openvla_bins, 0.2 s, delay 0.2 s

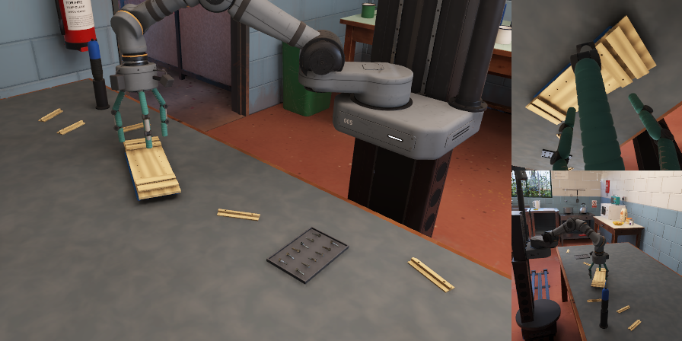R -292 -80 1257, 5 94 32, -35 -29 89, 117. Base. Camera 612, 1 -87 -49

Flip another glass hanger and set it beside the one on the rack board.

150 127 110 127 114 119 239 128 128 128
